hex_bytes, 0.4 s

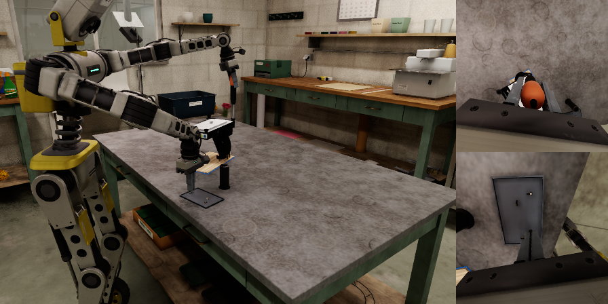R -138 531 1152, 0 100 1, -51 0 -86, 2. L 31 206 1613, 24 97 9, 33 0 -94, 34. Base. Camera 1336, 0 32 95, 100 0 0

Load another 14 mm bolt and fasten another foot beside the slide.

7ED8237B77F1817D81FFF82D7FA744800800800C7E800800800
